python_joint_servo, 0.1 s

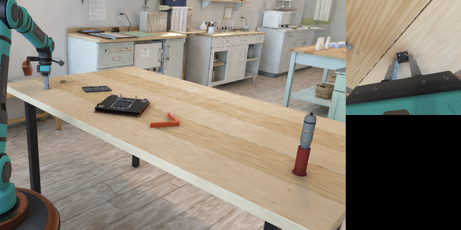R joints -44 17 98 0 64 -103, 589 510 774, 0 0 -100, -55 -84 0, 28. Base. Camera -365 -1248 1297, 72 62 -32, 67 -74 7
arm.servo_j([-0.767, 0.295, 1.719, 0.006, 1.124, -1.796])
arm.gripper.move(0.028)
base.move(0.000, 0.000, 0.000)

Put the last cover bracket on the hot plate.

arm.servo_j([-0.763, 0.287, 1.714, 0.006, 1.137, -1.800])
arm.gripper.move(0.000)
